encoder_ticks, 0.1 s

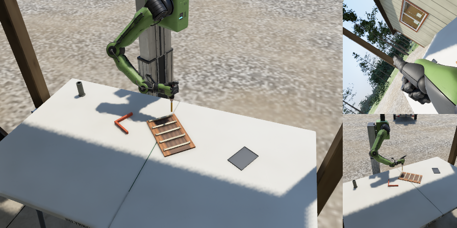R joints -42 33 99 44 116, 302 -221 232, 44 89 10, 89 -45 4, 0, tips 66 95 80, 22 35 64, 5 32 59, -12 32 60. Torso joints 822. Base. Camera 1180 -1316 1197, -50 57 -65, 76 65 -1
1572,2425,3178,2550,3364,0,66,95,80,22,35,64,5,32,59,-12,32,60,822,0,0,2048

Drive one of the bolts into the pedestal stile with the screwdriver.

1571,2426,3180,2547,3362,0,64,96,80,22,39,60,5,36,56,-12,35,57,822,0,0,2048
